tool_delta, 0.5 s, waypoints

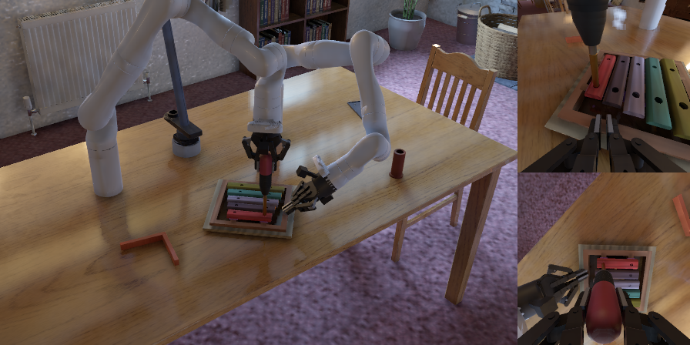R 34 908 1423, 0 100 -1, -100 0 10, 35. L 112 1077 1450, -78 61 -13, -16 0 99, 7. Camera 1126, 1 55 84, 100 -2 0

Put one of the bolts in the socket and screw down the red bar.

R500500508500500500465 L499500500501499500502
